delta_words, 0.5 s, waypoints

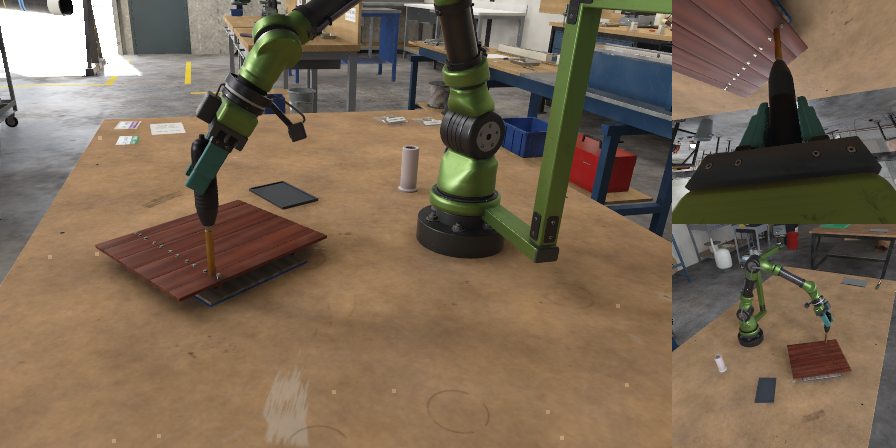R -193 261 764, -53 84 -11, 23 2 -97, 38. Camera 459, 1 40 92, 100 -2 0

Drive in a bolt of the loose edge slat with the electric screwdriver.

R down 4 away 1 tipaway 0 close 38
